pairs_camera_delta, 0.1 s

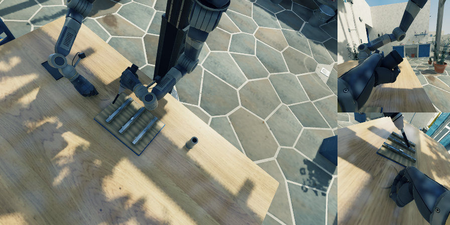R -427 -118 984, -2 28 96, 74 65 -17, 0, tips 18 40 105, 19 53 107, 7 44 64, -10 42 58, -22 42 52. L -214 -214 924, -28 -45 85, 69 52 51, 0, tips 36 -64 102, 20 -35 71, 5 -35 72, -9 -30 68, -21 -29 66. Base. Camera 907, 17 -42 -89

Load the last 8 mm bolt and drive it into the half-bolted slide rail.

R: position x=+1 y=-1 z=-3 rotation rx=+0.1 ry=+0.0 rz=+0.0 thumb thumb_x=+1 thumb_y=+5 thumb_z=-2 index index_x=+1 index_y=-5 index_z=-2 middle middle_x=+0 middle_y=+1 middle_z=-1 ring ring_x=+0 ring_y=+1 ring_z=-2 little little_x=+0 little_y=+0 little_z=-1 | L: position x=+0 y=+0 z=-1 rotation rx=-0.4 ry=-0.1 rz=-0.1 thumb thumb_x=-1 thumb_y=-10 thumb_z=-6 index index_x=+1 index_y=-11 index_z=-16 middle middle_x=+0 middle_y=-8 middle_z=-21 ring ring_x=-2 ring_y=-12 ring_z=-18 little little_x=-1 little_y=-10 little_z=-22 | base forward=+0 left=+0 turn_left=+0.0
